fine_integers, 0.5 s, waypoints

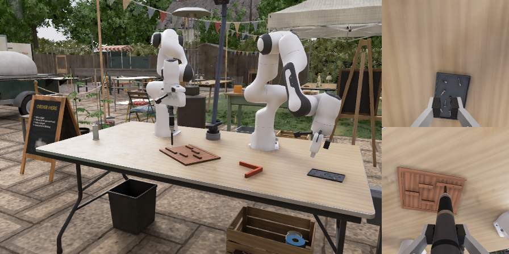R 420 -81 249, 0 0 -100, -37 -93 -1, 30. L 405 667 102, 0 -20 -98, -100 4 0, 14. Camera 1811 738 511, -87 -44 -21, -45 89 0
42017,-8085,24942,-30784,5990,-49,2973,40470,66674,10193,20740,-21558,2155,1369

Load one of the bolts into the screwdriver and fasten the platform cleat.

42004,-8097,25022,-30788,5995,-38,0,39384,78351,5563,21729,-22610,73,1369
